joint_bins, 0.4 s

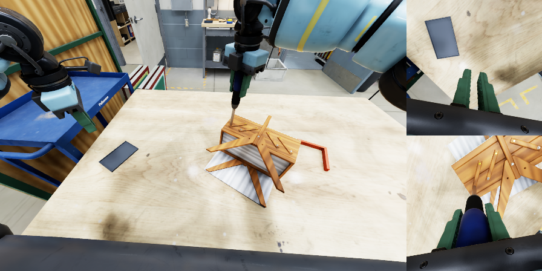R joints 137 12 -99 60 -71 95 98, 604 -86 318, 1 -1 -100, -77 -64 0, 34. L joints 125 64 -79 111 -80 105 -2, 451 337 283, 0 0 -100, -77 -64 0, 12. Torso joints 403. Base. Head 3 48. Camera 193 4 546, 67 4 -74, 5 -100 0

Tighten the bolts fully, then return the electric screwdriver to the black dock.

128 128 128 128 128 128 128 56 128 128 128 128 128 128 128 27 128 128 128 128 128 128
